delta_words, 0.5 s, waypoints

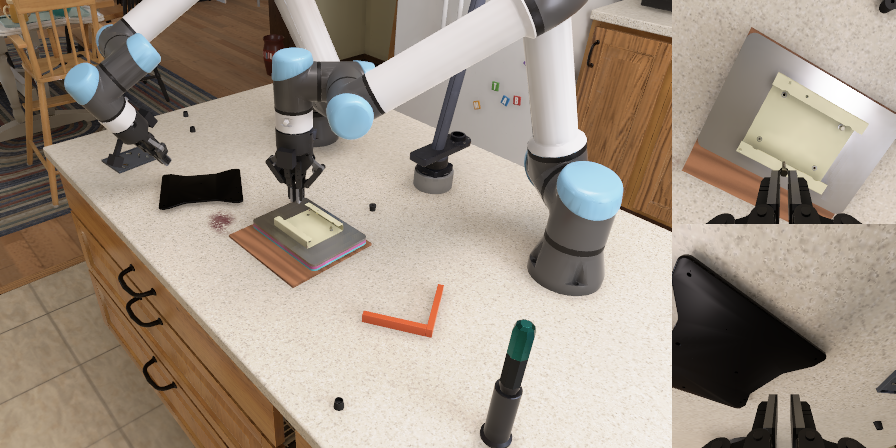R -423 665 1255, 33 84 43, -80 1 60, 10. L -79 636 1048, 0 100 0, 95 0 -33, 6. Camera 761, 1 57 82, 100 -1 0

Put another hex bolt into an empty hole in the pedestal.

R left 83 down 6 away 113 tipnear 16 ccw 25 tipleft 8 L right 10 down 20 away 47 cw 27 close 6
